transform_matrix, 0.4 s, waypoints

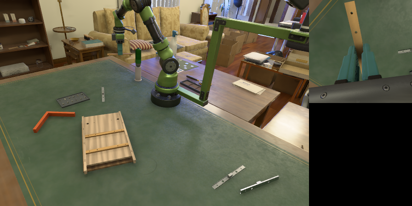R 30 -389 934, 0 0 -100, 50 86 0, 12. Camera 721 629 1331, -60 -60 -53, -73 69 5
matrix: -0.865 0.502 0.004 0.030 0.502 0.865 -0.003 -0.389 -0.005 -0.001 -1.000 0.934; gripper: 0.012

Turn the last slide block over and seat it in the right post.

matrix: -0.865 0.502 0.003 0.163 0.502 0.865 0.000 -0.340 -0.003 0.001 -1.000 0.944; gripper: 0.001
